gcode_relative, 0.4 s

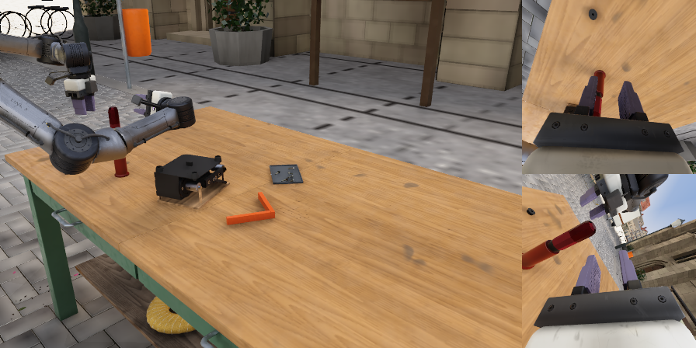R 529 -168 1010, -34 94 1, 25 8 97, 32. L 398 16 974, 1 0 -100, 76 65 0, 36. Base. Camera 78 -1546 1363, 50 78 -39, 84 -54 -2

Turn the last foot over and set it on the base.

T2 G91 G1 X-56.0 Y12.0 Z-73.2
